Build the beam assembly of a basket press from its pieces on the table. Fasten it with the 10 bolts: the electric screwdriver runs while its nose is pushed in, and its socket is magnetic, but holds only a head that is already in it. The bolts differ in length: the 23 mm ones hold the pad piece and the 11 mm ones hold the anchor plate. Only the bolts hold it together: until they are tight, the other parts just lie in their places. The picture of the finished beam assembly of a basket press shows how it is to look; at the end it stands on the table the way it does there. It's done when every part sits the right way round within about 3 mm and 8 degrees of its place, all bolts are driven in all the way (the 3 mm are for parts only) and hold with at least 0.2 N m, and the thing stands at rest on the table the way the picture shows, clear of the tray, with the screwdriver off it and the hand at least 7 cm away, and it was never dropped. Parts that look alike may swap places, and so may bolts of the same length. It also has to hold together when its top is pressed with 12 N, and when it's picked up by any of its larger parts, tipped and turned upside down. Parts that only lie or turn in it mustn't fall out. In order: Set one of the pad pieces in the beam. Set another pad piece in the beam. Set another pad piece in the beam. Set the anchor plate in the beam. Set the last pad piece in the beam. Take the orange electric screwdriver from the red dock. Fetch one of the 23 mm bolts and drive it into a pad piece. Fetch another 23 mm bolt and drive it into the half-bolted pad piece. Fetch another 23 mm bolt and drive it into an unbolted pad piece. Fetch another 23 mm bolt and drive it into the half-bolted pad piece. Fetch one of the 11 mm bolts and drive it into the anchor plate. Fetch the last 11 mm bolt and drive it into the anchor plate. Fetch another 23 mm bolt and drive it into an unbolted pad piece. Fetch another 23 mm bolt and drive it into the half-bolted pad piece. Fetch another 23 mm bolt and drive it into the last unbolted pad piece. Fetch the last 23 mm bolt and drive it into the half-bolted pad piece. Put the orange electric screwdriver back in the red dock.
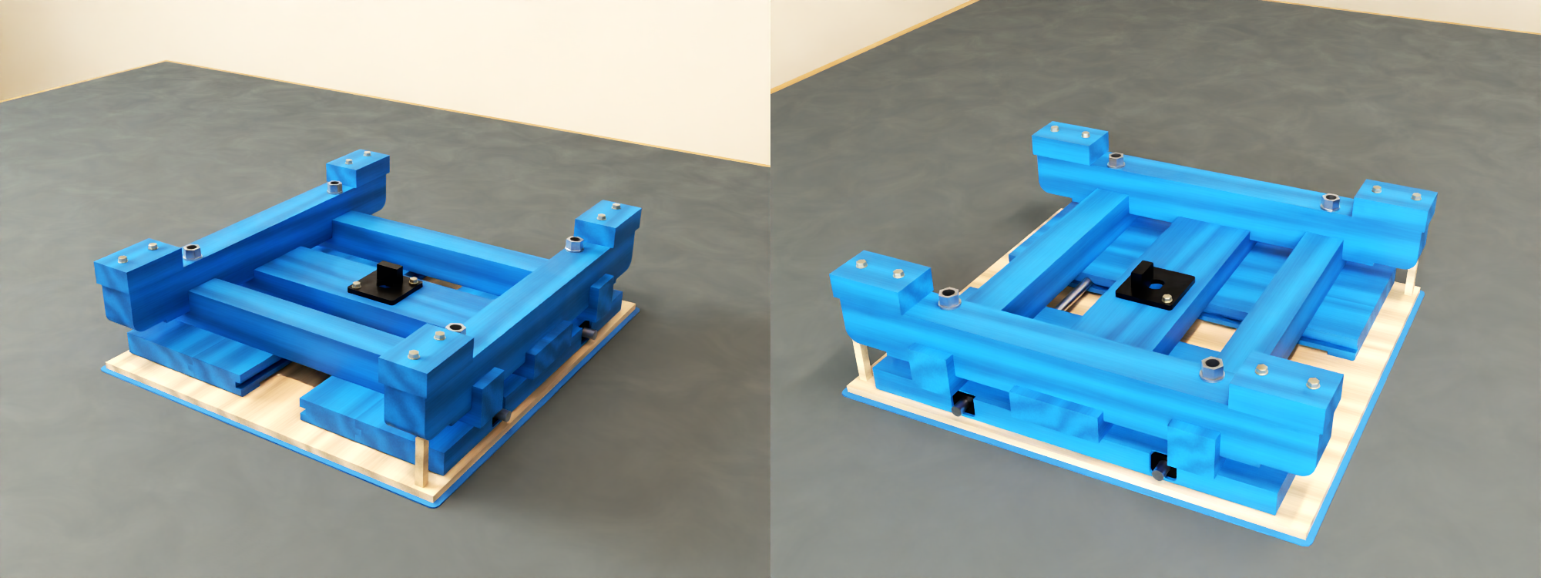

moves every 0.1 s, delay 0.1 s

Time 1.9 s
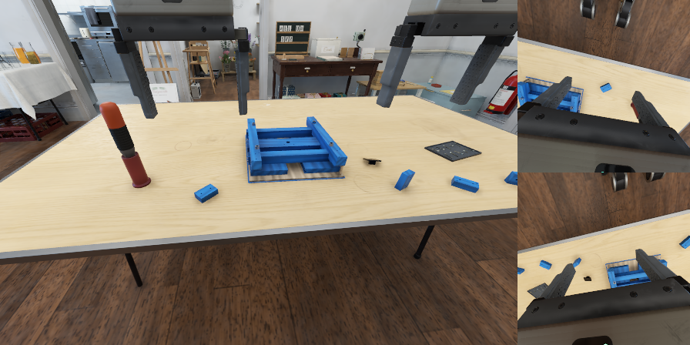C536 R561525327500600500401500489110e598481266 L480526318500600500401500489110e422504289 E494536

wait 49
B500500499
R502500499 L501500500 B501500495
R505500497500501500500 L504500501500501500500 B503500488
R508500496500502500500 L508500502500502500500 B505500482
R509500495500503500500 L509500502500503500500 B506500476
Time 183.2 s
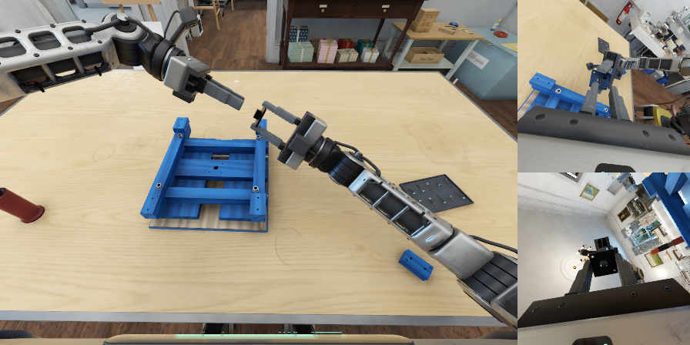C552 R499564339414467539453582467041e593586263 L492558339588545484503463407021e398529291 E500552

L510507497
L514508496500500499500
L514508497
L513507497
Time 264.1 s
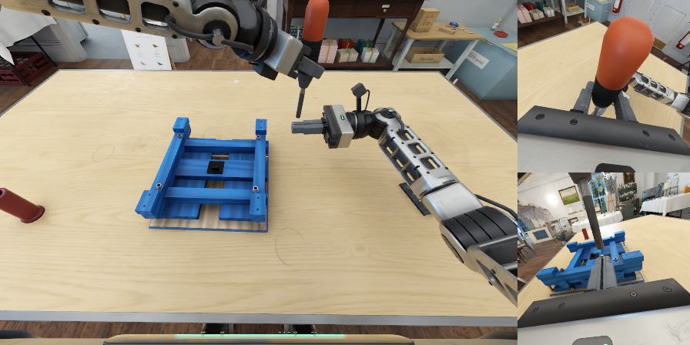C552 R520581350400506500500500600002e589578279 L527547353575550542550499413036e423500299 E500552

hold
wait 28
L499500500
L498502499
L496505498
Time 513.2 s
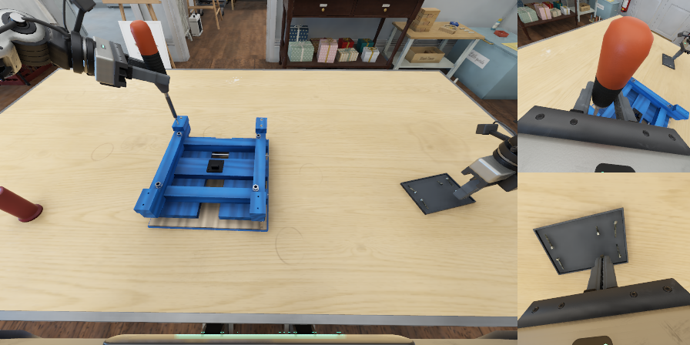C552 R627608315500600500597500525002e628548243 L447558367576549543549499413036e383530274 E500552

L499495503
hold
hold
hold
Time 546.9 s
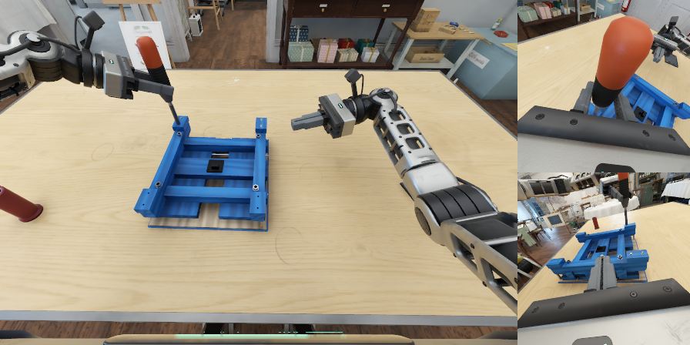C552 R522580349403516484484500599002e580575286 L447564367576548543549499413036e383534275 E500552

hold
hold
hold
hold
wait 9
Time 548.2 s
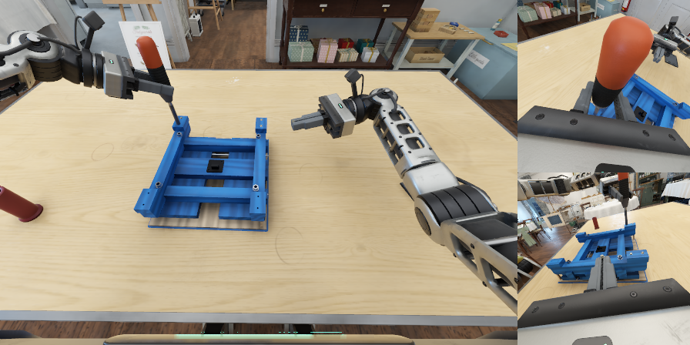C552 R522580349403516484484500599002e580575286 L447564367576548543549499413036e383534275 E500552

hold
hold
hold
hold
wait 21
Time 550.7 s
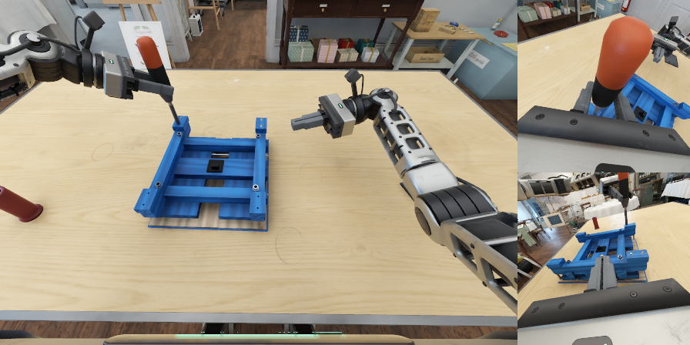C552 R522580349403516484484500599002e580575286 L447564367576548543549499413036e383534275 E500552

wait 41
L500504500
L500502500
L501498499
L502493499
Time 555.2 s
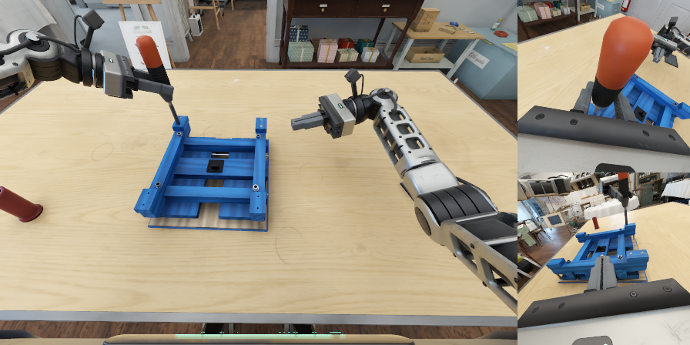C552 R522580349403516484484500599002e580575286 L447564367576548543549499413036e383534275 E500552

L506487499
L512479498e501488502
Re497501500 L520479496
L527480495
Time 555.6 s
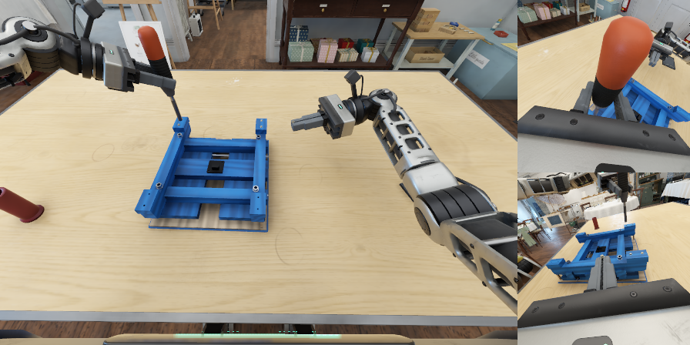C552 R521580350403516483483500599002e579575288 L449558366576549544550499414036e383531274 E500552

L533482494e505487507
Re500499501 L540479493
L544483491e510485512
L545487491
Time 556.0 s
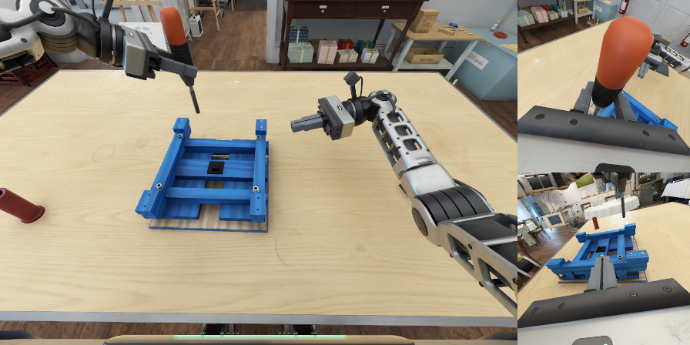C552 R520581350403516483483500598002e579575288 L466551364576549544550499414036e385527278 E500552

L545485491
L545489490
L545490492
L545491492
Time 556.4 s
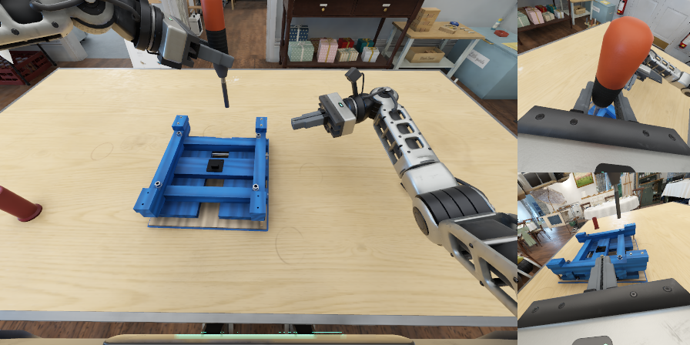C552 R522579349403516484484500599002e580575286 L487545360576549543549499413036e392518285 E500552

L545492491
L545493491e530473516
L544495492500500500500
L543497492
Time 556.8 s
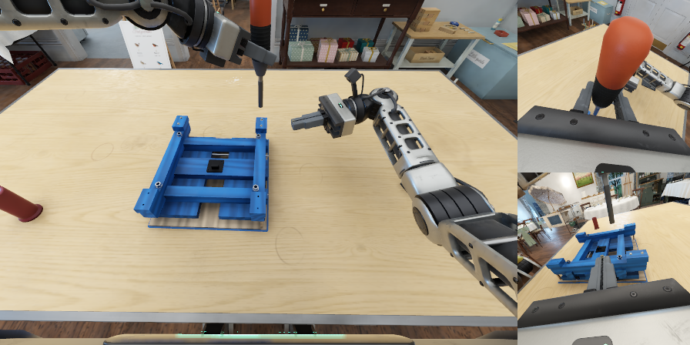C552 R522580349403516484484500599002e579575286 L508542356576549542549499413036e404508292 E500552

L539500492
L532501493500500500500
L524502494e524486503
L516504496
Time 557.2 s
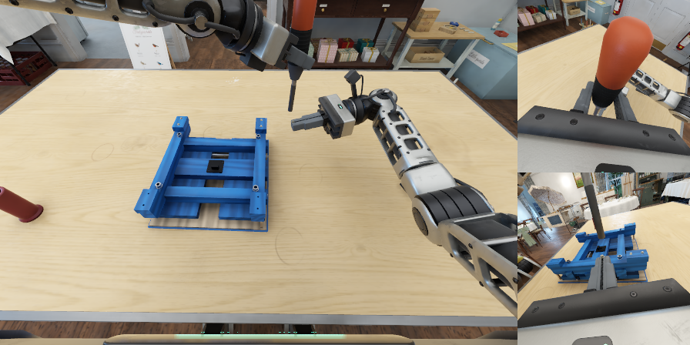C552 R522580349403516484484500599002e579575286 L524543353576549542549499413036e419499297 E500552

L509504498
L503503499e505497501
L500502500
hold
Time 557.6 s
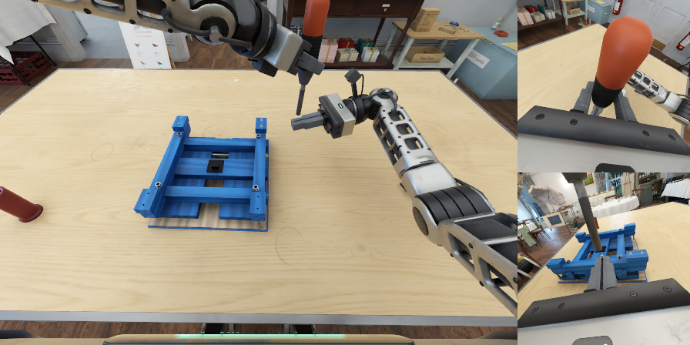C552 R522580349403516484484500599002e579575286 L528545352576549542549499413036e424496297 E500552

hold
hold
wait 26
L498501499
L496503499
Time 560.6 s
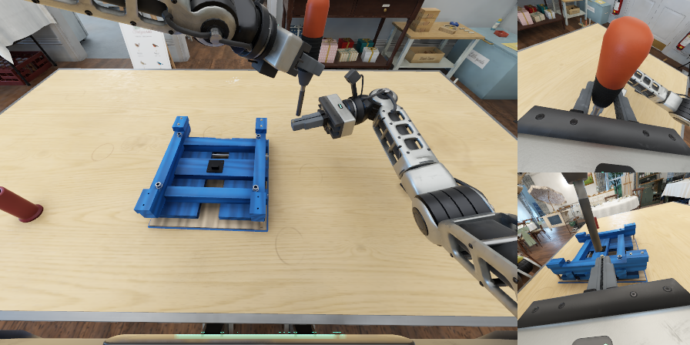C552 R522580349403516484484500599002e579575286 L528545352576549542549499413036e424496298 E500552

L495506499e493510502
L495507499
L496506499
L499504498
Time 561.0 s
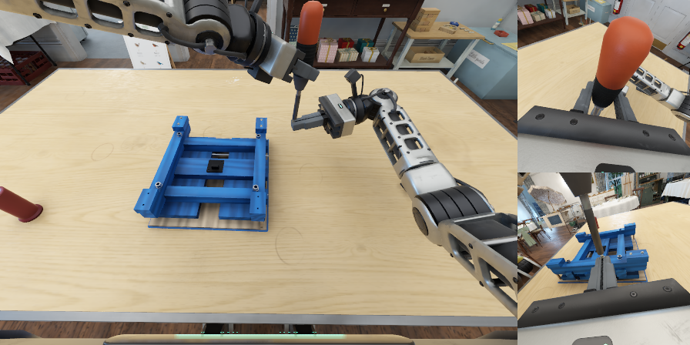C552 R522580349403516484484500599002e579575286 L526548352576549542549499413036e422499298 E500552

L500502500
L499500501
hold
L499499499
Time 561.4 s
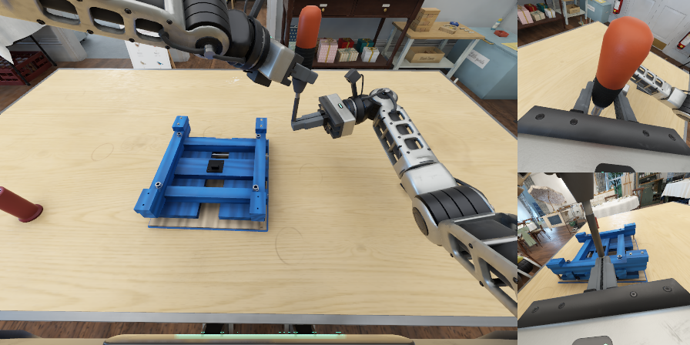C552 R522580349403516484484500599002e579575286 L526549352576549542549499413036e422500298 E500552

hold
L499500499
L500500499
R500499500 L501500499
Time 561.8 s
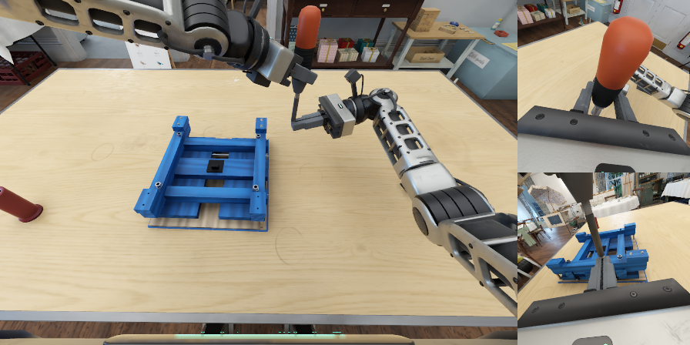C552 R522580349403516484484500599002e579575286 L525549351576549542549499413036e421500298 E500552

hold
L501500500
L501500501
L500501502
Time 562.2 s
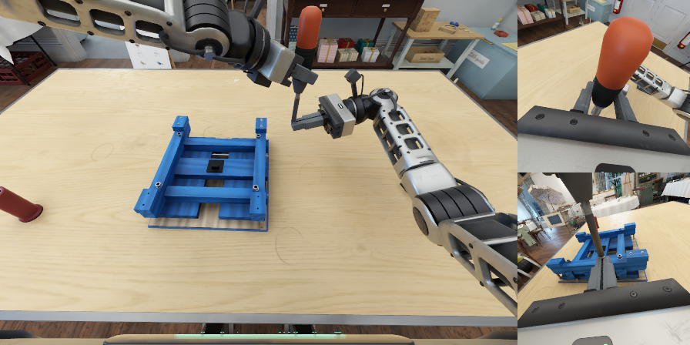C552 R522580349403516484484501599002e579575286 L526549351576549542549500413036e421501299 E500552

hold
L499501499
L499502499
L499504500
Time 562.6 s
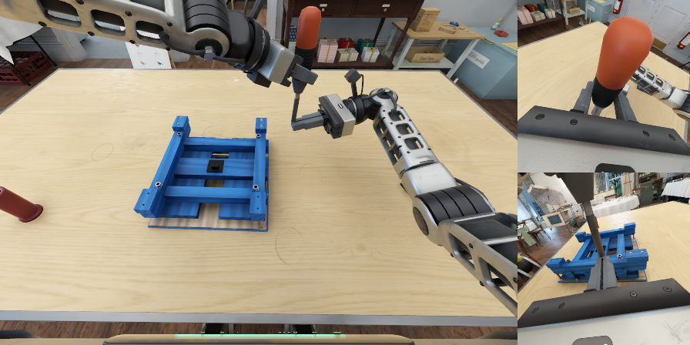C552 R522580349403516484484500599002e579575286 L525550352576549542549500413036e421501299 E500552

L500505500
hold
hold
hold
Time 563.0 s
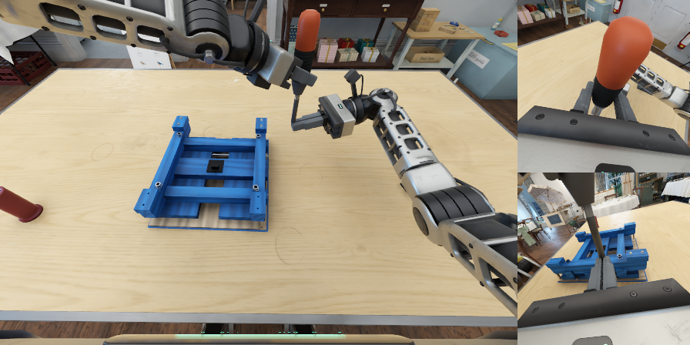C552 R522580349403517484484500599002e579575286 L525550352576549542549500413036e421502299 E500552

L500500500
L499498500
L499498500
hold
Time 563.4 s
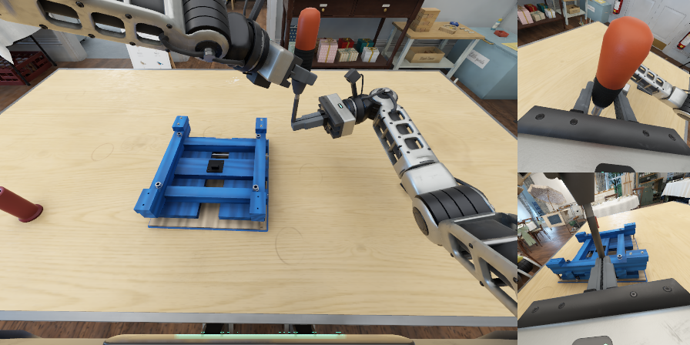C552 R522580349403516484484500599002e579575286 L525550352576549542549499413036e421501299 E500552

hold
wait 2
R501500500500500501500
hold
hold
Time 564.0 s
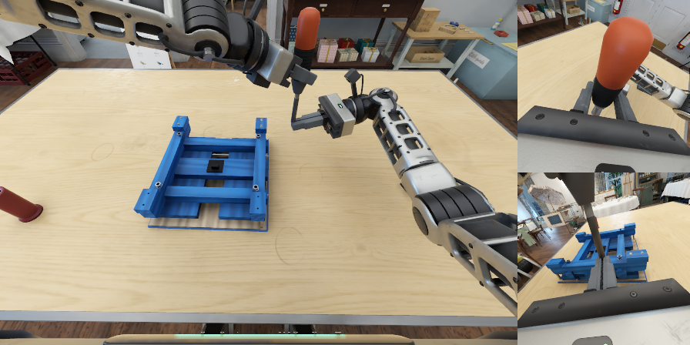C552 R522580349403516484484500599002e579575286 L525550352576549542549499413036e421501299 E500552

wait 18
R500499499
hold
hold
hold
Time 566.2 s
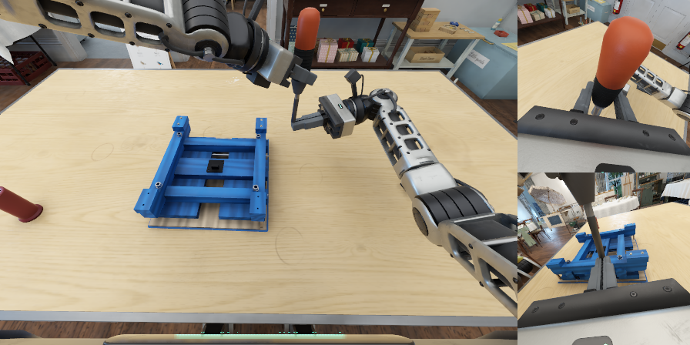C552 R522580349403516484484500599002e579576286 L525550352576549542549499413036e421501299 E500552

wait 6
R500500500500500500515
R500500500500500500510 L500499500
L501497499
hold
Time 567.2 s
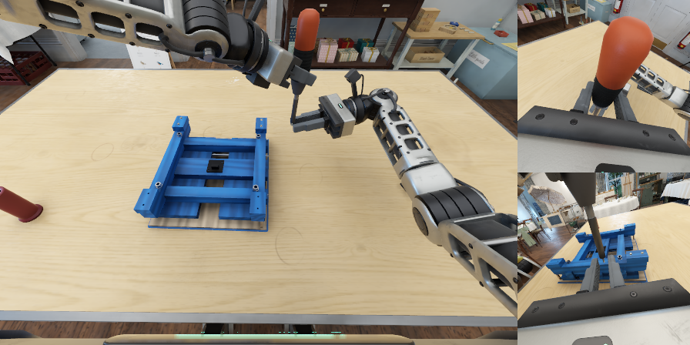C552 R522580349403516484484500599017e579575286 L525550352576549542549499413036e421501299 E500552

hold
hold
R501500500
R504500500
R507499501
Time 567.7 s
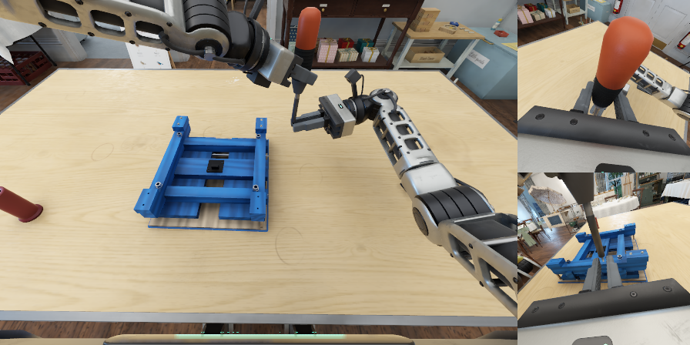C552 R522580349403516484484500599012e579575286 L525550351576549542549499413036e421501299 E500552

R512498501499500499500 L498497500
R516498500497500498500 L495496499
R520499500492502496500 L488497497
R522500500487503494500 L481499496
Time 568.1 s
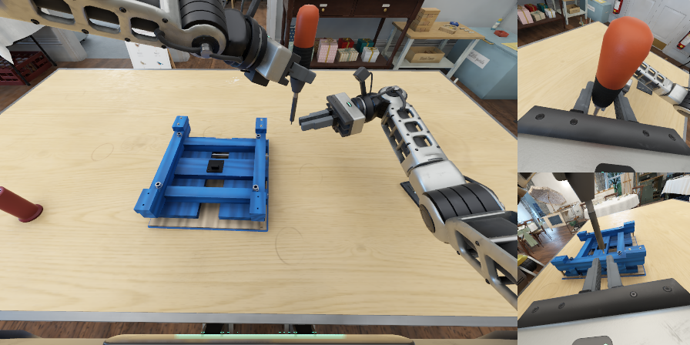C552 R528580349403517484484505599012e582574286 L524549351576549542549499413036e421500298 E500552

R523500499481504491500 L474501495
R524501497476506488500 L469504494e470512489
R524503496473509486500 L464508494
R522504495471510485500 L459512493
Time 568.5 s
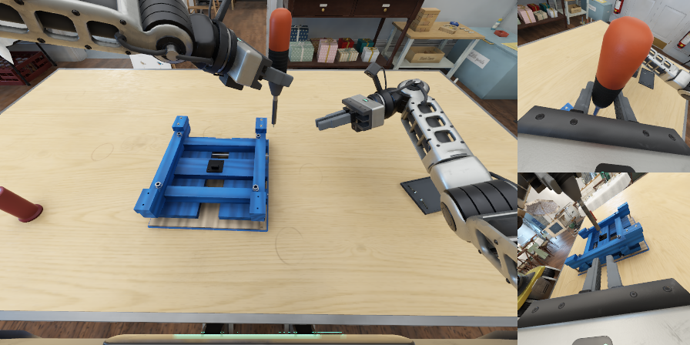C552 R539580349405527485496537593012e588571285 L511550349576549542549499413036e410502294 E500552

R522504494469512485500 L458514491
R522503494470513485500 L458517490
R523504494470514485500 L460518491
R523503495471516485500 L464518492500500500500
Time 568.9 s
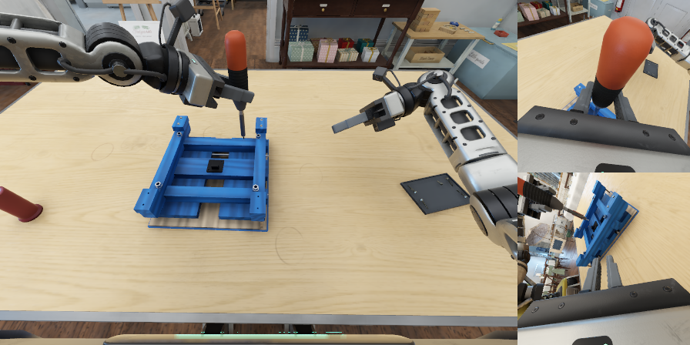C552 R549582346410542486524572565012e596567282 L493557345576549543549500413036e394511285 E500552

R524504495472517485500 L470516494
R524505495472518485500 L477515496
R524505495473519485500e511493495 L485515497
R524505494474520486500 L491513498
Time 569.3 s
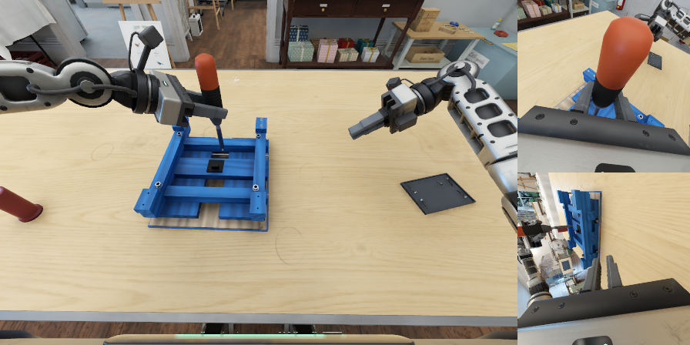C552 R559584344419557488554582519012e603563280 L480565343576549543549500413036e384521276 E500552

R524506494475522486500 L496510499
R524506495475523486500 L498506500
R524506495476524486500 L500504500
R524506494478524486500 L500502500
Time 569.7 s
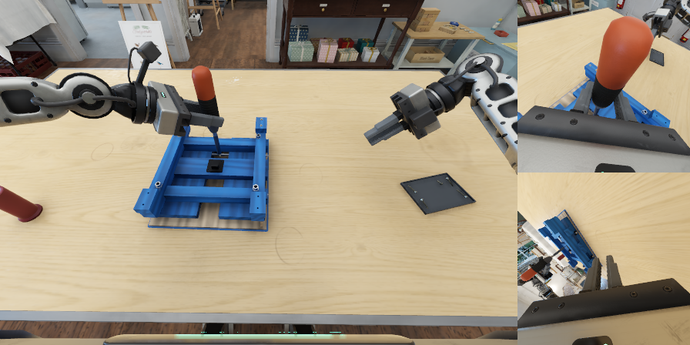C552 R570586342429569490568566468012e608560276 L478569343576549543549500413036e383524274 E500552

R524506494479525486500
R524506495479527486500
R524506495481528486500
R524507495482528487500
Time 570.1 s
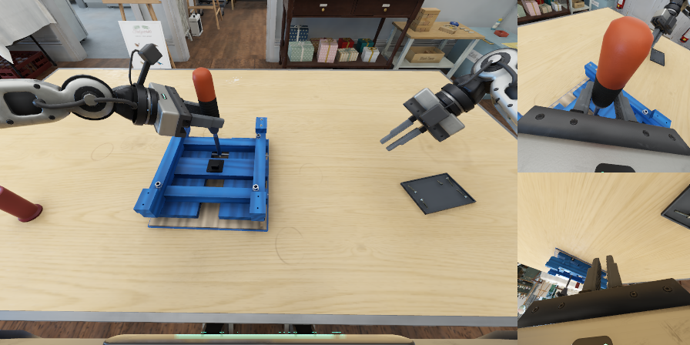C552 R581589339441580492557534425012e613556273 L479569343576549543549500413036e383524274 E500552

R524508494483529487500
R525507494484530487500
R525507494486531488500
R525507494487531488500
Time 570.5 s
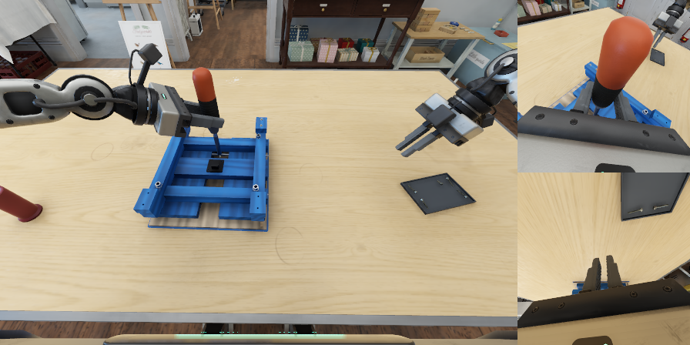C552 R592592337455589494520504402012e617553269 L479569343576549543549500413036e383524274 E500552

R525507495488532488500
R525507495489532488500
R525508494490533488500
R525508494492534488500
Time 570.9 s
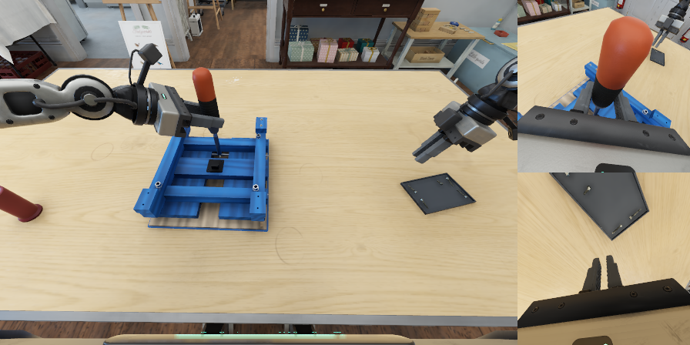C552 R603595334470595496470487405012e620550265 L479569343576549543549500413036e383524274 E500552

R524509494494534489500
R524509494495533489500
R524509494496533489500
R523509495497532490500
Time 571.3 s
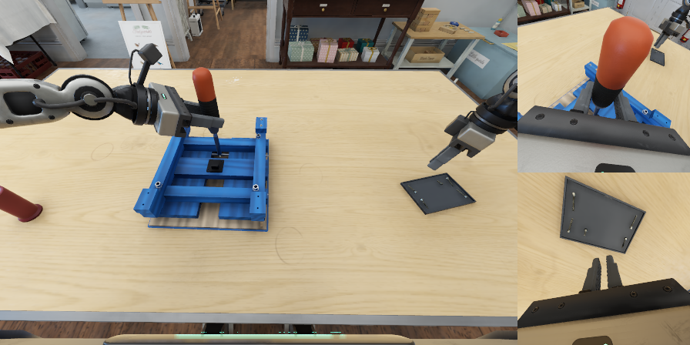C552 R614599332486599499425489435012e623549261 L479569343576549543549500413036e383524274 E500552

R520510495498528492500
R516511496499523493500
R512512497500516494500
R508512499500511496500
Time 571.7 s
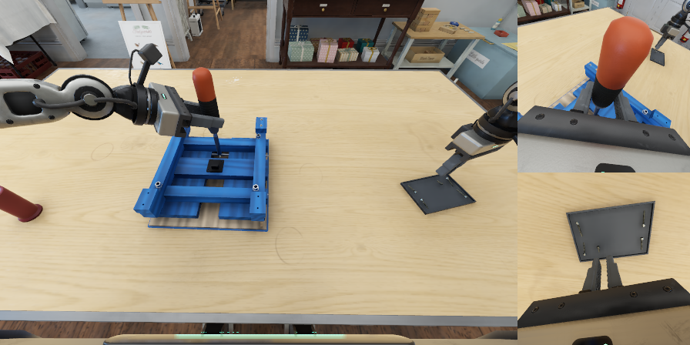C552 R622604330498600500405498469012e624548258 L479569343576549543549500413036e383524274 E500552

R504511500500506498500
R501509500
R500506500
R500504500
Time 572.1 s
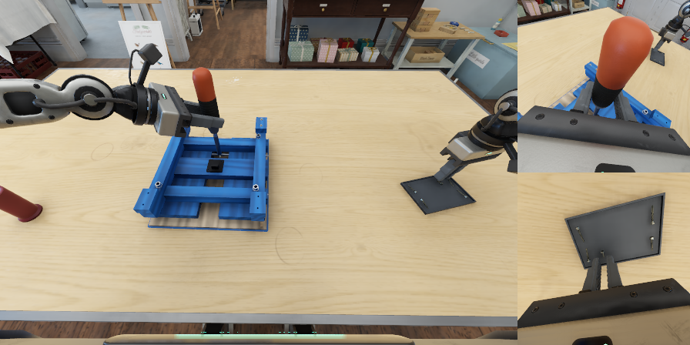C552 R624609330501600500403501477012e623550258 L479569343576549543549500413036e383524274 E500552

R500502500
hold
hold
hold
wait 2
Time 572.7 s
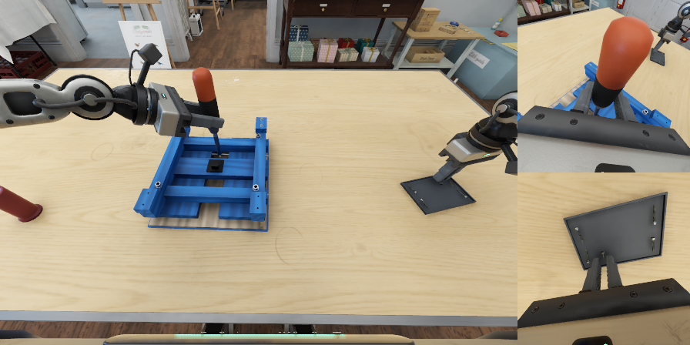C552 R624609330501600500403501476012e623550258 L479569343576549543549500413036e383524274 E500552

hold
hold
hold
hold
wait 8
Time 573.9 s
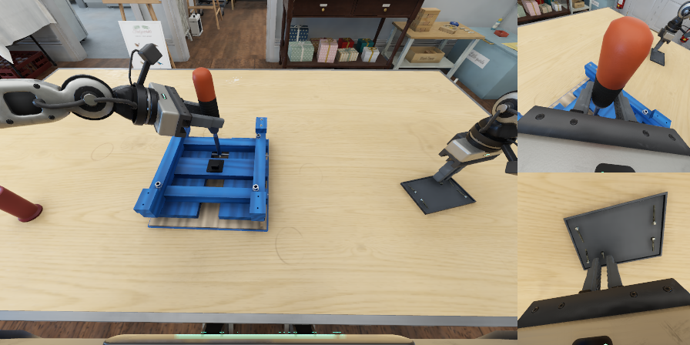C552 R624609330501600500403501476012e623550258 L479569343576549543549500413036e383524274 E500552

hold
hold
hold
hold
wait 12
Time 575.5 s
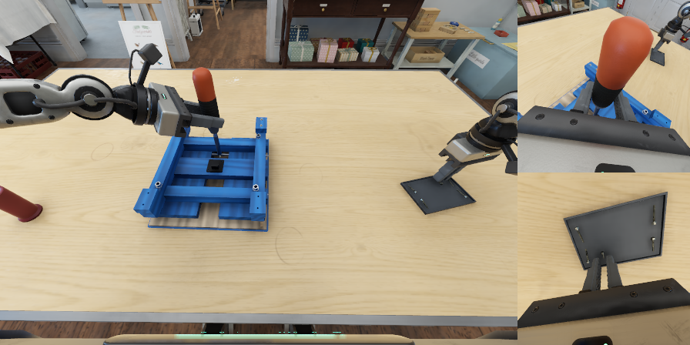C552 R624609330501600500403501476012e623550258 L479569343576549543549500413036e383524274 E500552

hold
hold
hold
hold
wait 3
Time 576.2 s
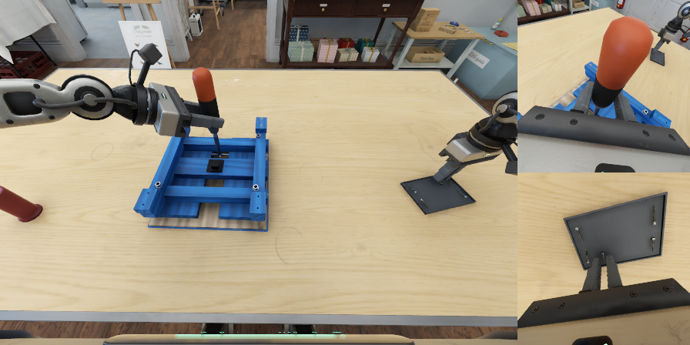C552 R624609330501600500403501476012e623550258 L479569343576549543549500413036e383524274 E500552

hold
hold
hold
hold
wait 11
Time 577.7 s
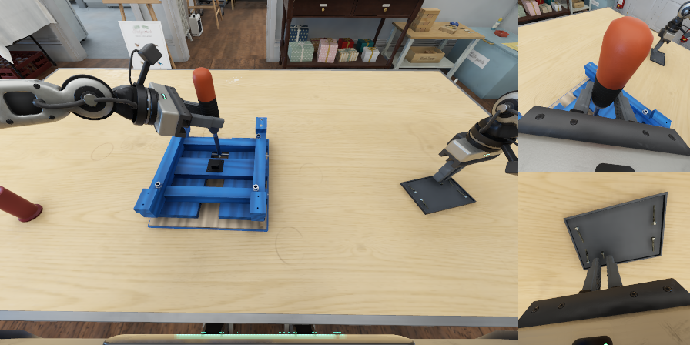C552 R624609330501600500403501476012e623550258 L479569343576549543549500413036e383524274 E500552

hold
hold
hold
hold
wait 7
